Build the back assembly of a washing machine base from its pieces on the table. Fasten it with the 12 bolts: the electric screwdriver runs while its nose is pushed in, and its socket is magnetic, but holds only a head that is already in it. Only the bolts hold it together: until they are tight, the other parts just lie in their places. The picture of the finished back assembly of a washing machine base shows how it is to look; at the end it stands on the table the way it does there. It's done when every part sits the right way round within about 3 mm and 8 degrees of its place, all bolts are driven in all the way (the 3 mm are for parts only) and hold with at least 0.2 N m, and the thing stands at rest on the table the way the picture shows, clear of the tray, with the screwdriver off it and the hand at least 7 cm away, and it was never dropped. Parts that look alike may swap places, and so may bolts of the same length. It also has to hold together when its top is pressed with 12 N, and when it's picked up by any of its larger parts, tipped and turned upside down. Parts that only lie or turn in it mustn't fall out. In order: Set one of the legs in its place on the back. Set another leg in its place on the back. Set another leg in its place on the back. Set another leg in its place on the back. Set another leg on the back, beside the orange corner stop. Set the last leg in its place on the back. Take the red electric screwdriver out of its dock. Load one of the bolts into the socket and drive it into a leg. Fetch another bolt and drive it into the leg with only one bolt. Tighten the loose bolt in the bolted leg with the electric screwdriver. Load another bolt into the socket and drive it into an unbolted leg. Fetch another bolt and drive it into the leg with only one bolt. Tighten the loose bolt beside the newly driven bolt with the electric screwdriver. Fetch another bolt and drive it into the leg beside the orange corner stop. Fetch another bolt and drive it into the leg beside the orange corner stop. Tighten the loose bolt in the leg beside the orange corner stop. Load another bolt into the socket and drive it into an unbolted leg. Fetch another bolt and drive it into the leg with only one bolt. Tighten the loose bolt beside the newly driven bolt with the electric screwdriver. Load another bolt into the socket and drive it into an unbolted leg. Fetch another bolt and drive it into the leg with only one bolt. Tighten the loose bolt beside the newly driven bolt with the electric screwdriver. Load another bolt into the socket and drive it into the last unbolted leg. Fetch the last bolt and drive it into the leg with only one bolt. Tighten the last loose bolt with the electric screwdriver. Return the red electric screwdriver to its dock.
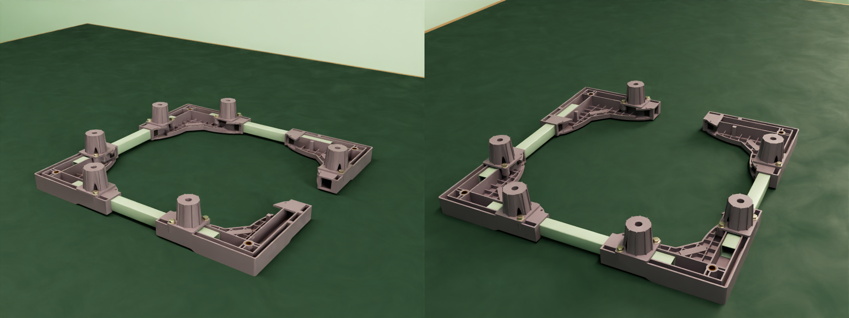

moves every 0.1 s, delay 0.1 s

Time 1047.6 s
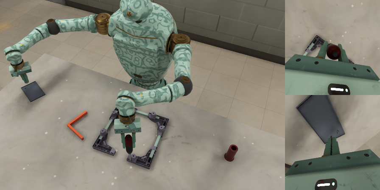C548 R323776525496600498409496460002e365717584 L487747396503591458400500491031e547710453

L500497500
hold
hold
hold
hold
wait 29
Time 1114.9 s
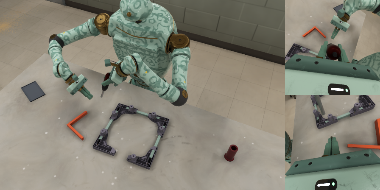C548 R433765482568563462452498412002e371736568 L453722472431570521518489598031e543734456

L489509506501501503500
L493510505
L496508504500500501500
L498504503
hold
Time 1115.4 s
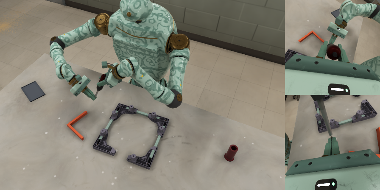C548 R436765481569561461454496411002e371736567 L448727475428566522520489597031e539740459

hold
L501499500
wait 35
L501499501
L502500501
L502501500
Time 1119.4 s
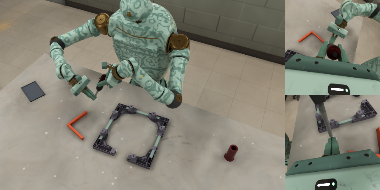C548 R436765481569561461454496411002e371736567 L448727475428566522520489597031e540741459

L502502500
L502502500
R500498501 L503501501
L502500501
L501501501
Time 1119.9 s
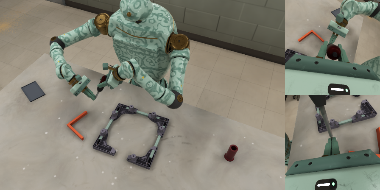C548 R436764481569561461454496411002e371736567 L449729474428566522520489597031e541742459

hold
L500500501
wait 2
R501499500
L500499501
hold
L499500501
hold
L500501500
L500502501
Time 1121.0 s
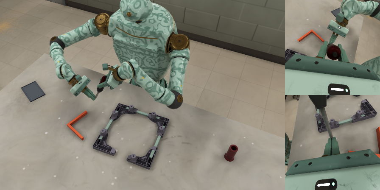C548 R436765481569561461454496411002e371736567 L448729474428566522520489597031e541742459

L500503502
L499504502500500500500
L498505502
L498505502
hold
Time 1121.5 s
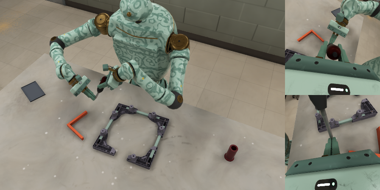C548 R436765481569562462454496411001e371736567 L448731475428565522520489597031e541744460

L500501501
L500498501
L501496501
L500497501
hold
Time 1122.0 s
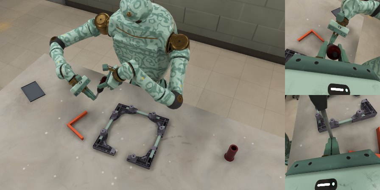C548 R436765481569561461454496411002e371736567 L448730474428566522520489597031e541742460

hold
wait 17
L501498501
L501497501
L501497501
hold
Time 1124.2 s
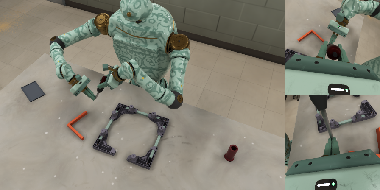C548 R436764481569561461454496411002e371736567 L448730474428566522520489597031e541742459

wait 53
L501499501
hold
R500500501500500500514 L500500501
R501500501500500500513
hold
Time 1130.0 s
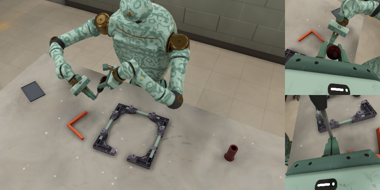C548 R436765481569561461454496411016e371736567 L448730475428566522520488597031e541742460

L501499501
R500499500
hold
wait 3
R499498502 L501497501
R498497503 L501496500
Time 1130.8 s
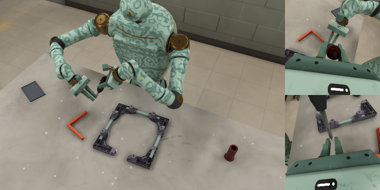C548 R436765481569561461454496411015e371736568 L448730475428566523520488597031e541742460

R493496506502502501500 L505495496499500499500
R486494511505504502500 L511494491498500498500
R478494519510507505500e492480516 L520494483495499495500
R471495526516511507500 L528495476493499493500
R467496532521516510500 L537498470492499490500e527480492
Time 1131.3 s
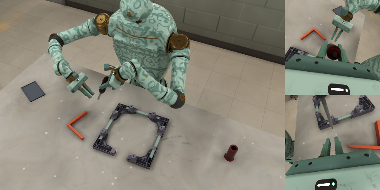C548 R428762487563568463447503415015e368729574 L454728469432571519519492598031e547736457

R463497536525520513500 L543502465492498489500
R460497539526524516500 L547504463492496489500
R459497542525525517500 L549504464494496489500
R459497543523527518500 L551504467495495490500e537487502
R459497542521528519500 L552503469496495491500
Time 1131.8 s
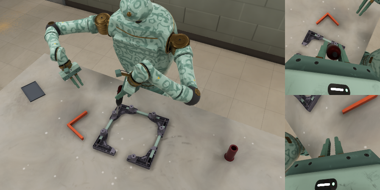C548 R408761506531592478416516448015e366717586 L477730451446584506513501599031e565727455

R463496538518527518500 L553504472498494492500
R468496533514524517500 L553504474499494493500
R475497526510518514500 L555504477500493495500e540496513
R483498518507512510500 L557503480501493496500
R491498510505506505500 L555503485502493497500
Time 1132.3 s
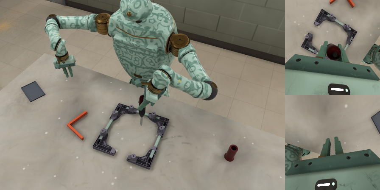C548 R392760523499600496401498488015e366713592 L505732438456590499502503600031e586724461

R496499504502502502500 L551504490502493498500
R499500501 L540509495501494499500
L530513498501496499500
L517516501501498499500
L507517503
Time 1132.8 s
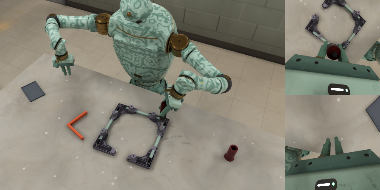C548 R390759524496600499400496492015e366713592 L526737434458591497492500600031e601724471

L500514504500499500500
L500508502
L500503501
hold
hold
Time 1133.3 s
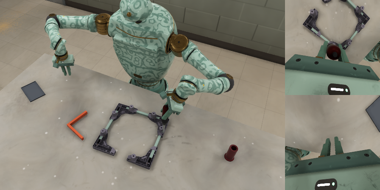C548 R390759524496600499400496491015e366713592 L526743435458591497491500600031e603725473

hold
hold
hold
L500499501
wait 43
L500499502
L499500502e498504500
L498500502
L498501502
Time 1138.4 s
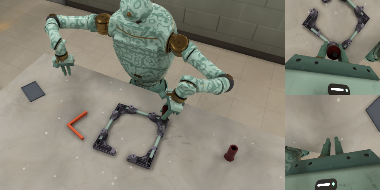C548 R390759524496600499400496491015e366713592 L526743435458591497491500600031e602726472

L499502502
L500501501
L501501501
L501501501
L501500501
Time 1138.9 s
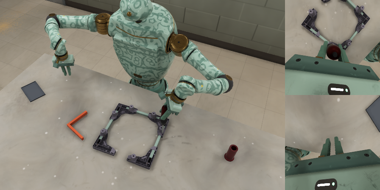C548 R390759524496600499400496491015e366713592 L525745436458591497491500600031e602727473

L502499501
L503499501
hold
L502499501
L501500502
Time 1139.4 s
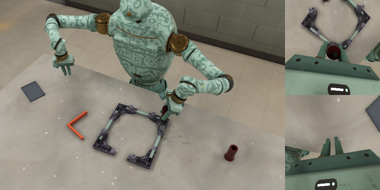C548 R390759524496600499400496491015e366713592 L526745436458591497491500600031e603727473

L501501502
L501502501
hold
L500499501
hold
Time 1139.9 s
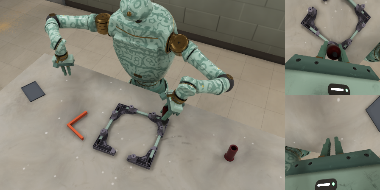C548 R390759524496600499400496491015e366713592 L526746436458591497491500600031e604727474

hold
hold
hold
hold
hold
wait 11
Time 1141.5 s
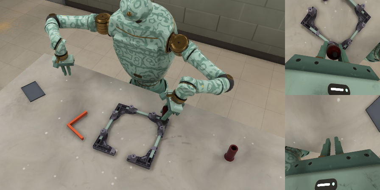C548 R390759524496600499400496491015e366713592 L526746436458591497491500600031e604727474

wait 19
L500499499
L499499498
L500500499
L503499501
L502499502
L498499503
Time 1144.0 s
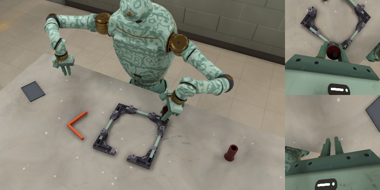C548 R390759524496600499400496491015e366713592 L527746436458591497491499600031e604727474

L498500501
L501499498
L502499499
L501499503
L500499504
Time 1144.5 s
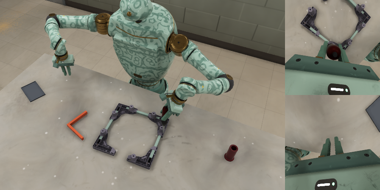C548 R390759524496600499400496491015e366713592 L526746436458591497491499600031e604727474

L500500502
L500500500
hold
hold
hold
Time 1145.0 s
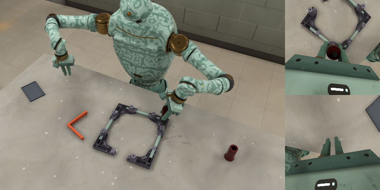C548 R390759524496600499400496491015e366713592 L526746436458591496491500600031e604727474

hold
hold
hold
hold
hold
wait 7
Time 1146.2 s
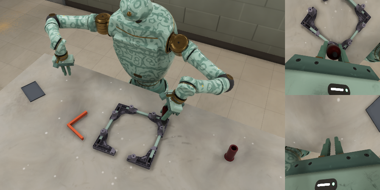C548 R390759524496600499400496491015e366713592 L526746436458591496491500600031e604727474

hold
hold
hold
hold
hold
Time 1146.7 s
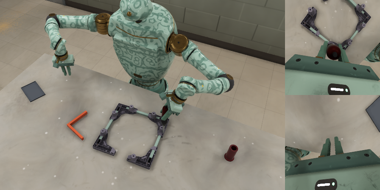C548 R390759524496600499400496491015e366713592 L526746436458591496491500600031e604727474

hold
hold
hold
hold
hold
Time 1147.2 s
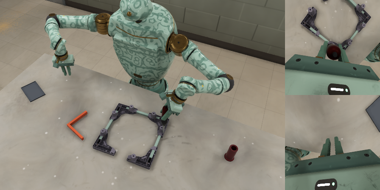C548 R390759524496600499400496491015e366713592 L526746436458591496491500600031e604727474

hold
hold
hold
hold
hold
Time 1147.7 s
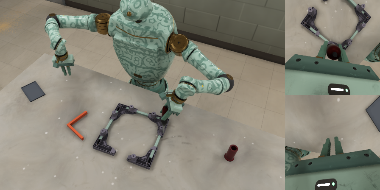C548 R390759524496600499400496491015e366713592 L526746436458591496491500600031e604727474

hold
hold
hold
hold
hold
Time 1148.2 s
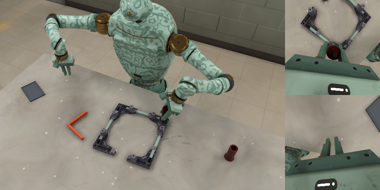C548 R390759524496600499400496491015e366713592 L526746436458591496491500600031e604727474

hold
hold
L500501500
hold
L501503500
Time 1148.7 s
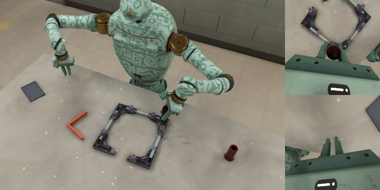C548 R390759524496600499400496491015e366713592 L526746436458591496491500600031e604727474

hold
L500503500
hold
hold
hold
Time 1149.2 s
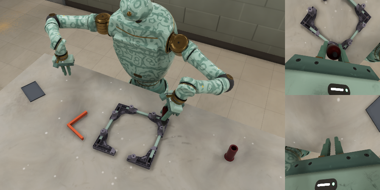C548 R390759524496600499400496491015e366713592 L526746436458591497491500600031e604727474

hold
L501502500
hold
hold
L500503501
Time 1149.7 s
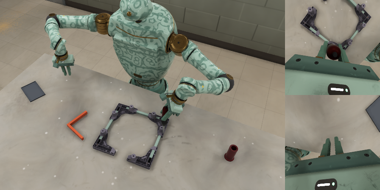C548 R390759524496600499400496491015e366713592 L526746436458591497491500600031e604727474

hold
L500503500
hold
hold
hold
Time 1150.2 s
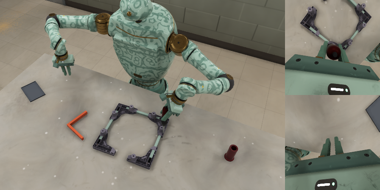C548 R390759524496600499400496491015e366713592 L526747436458591497491500600031e604727474

hold
hold
hold
L500503500
hold
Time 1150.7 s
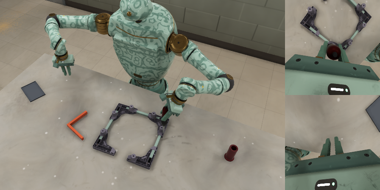C548 R390759524496600499400496491015e366713592 L526747436458591497491500600031e604727474

hold
hold
hold
hold
hold
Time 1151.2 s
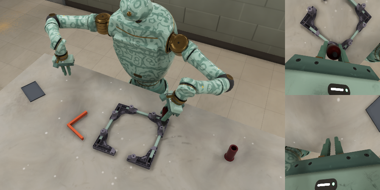C548 R390759524496600499400496491015e366713592 L526747436458591497491500600031e604727474

hold
hold
L501503500
hold
hold
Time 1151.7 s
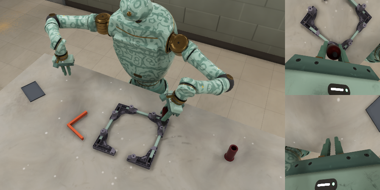C548 R390759524496600499400496491015e366713592 L526747436458591497491500600031e604728475

hold
hold
L501501500
L501498500
L501497500
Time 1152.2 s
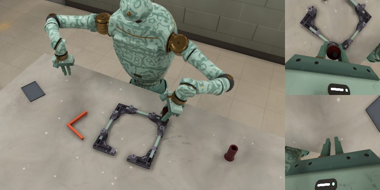C548 R390759524496600499400496491015e366713592 L526747436458591497491500600031e604727474

L500498501
hold
L501498501
hold
hold
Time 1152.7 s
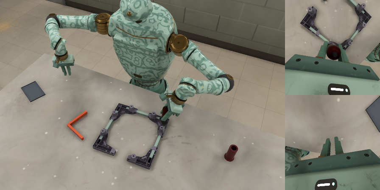C548 R390759524496600499400496491015e366713592 L526747436458591497491500600031e604727474

hold
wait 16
L502498499501500500500
L504498498502500502500
L507499495504500504500
L510500492506500507500
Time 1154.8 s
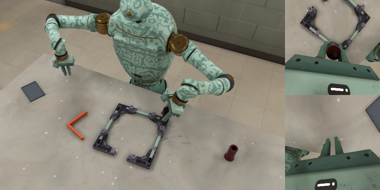C548 R390759524496600499400496491015e366713592 L528747435455589500491496600031e605727475

L513501490508500508500
L514502489509500509500
L515503488510500510500
L515503487510500510500
L514504488510500510500
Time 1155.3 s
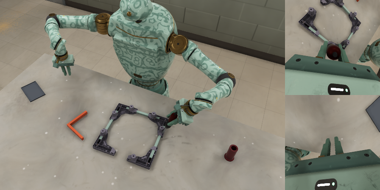C548 R390759524496600499400496491015e366713592 L534748429438577515494477597031e607729477

L513504489509500509500
L511501491507499508500
L508497493505499506500
L504491497
L501485502500500500500
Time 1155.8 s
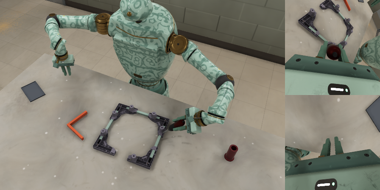C548 R390759524496600499400496491015e366713592 L539748424429566523498465594031e605730476

L495480509497500497500
L488477516494500494500
L480479524490500490500
L474483531487500486500
L473488534486500485500
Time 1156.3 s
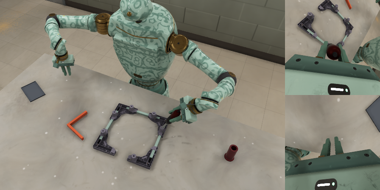C548 R390759524496600499400496491015e366713592 L532738433440579513493479598031e607725477

L474491533486501485500
L479496527489501487500
L485503519492501490500
L492509510495501495500
L498513503498500498500
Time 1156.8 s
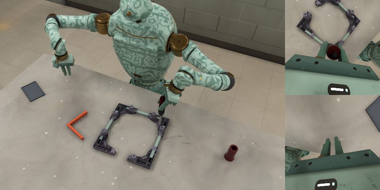C548 R390760524496600499400496491015e366713592 L522738445458591497492499600031e603723473

L501512500
L502508500
L501503500
hold
hold
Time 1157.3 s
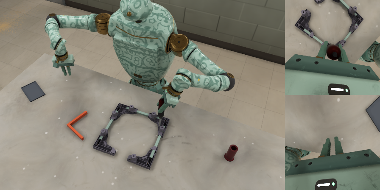C548 R390759524496600499400496491015e366713592 L522743445458591497491499600031e604725474

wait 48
L501499501
L501500500
L502501500
L502502499
L502502499
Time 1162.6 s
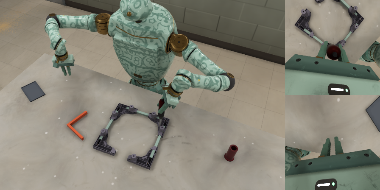C548 R390759524496600499400496491015e366713592 L523744444458591497491499600031e605725474

L502502499
L502502500e500504501
hold
L501501501
hold
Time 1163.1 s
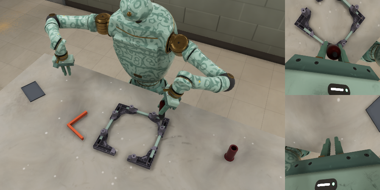C548 R390759524496600499400496491015e366713592 L523745444458591497491499600031e605726475

L501500500
hold
L500499501
L500499502
hold
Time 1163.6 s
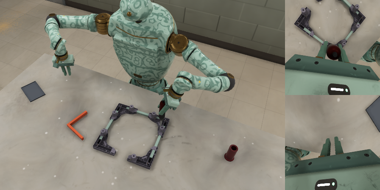C548 R390759524496600499400496491015e366713592 L523745444458591497491499600031e605726475

L500500501
L500500500
L500501500
L500503500
L500504500
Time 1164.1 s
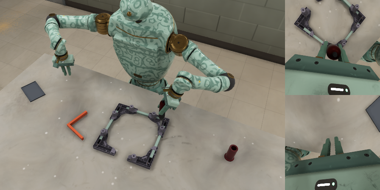C548 R390759524496600499400496491015e366713592 L523746444458591497491499600031e605726475

L501504500
L500504500
L500504500
L501504501
L500504500
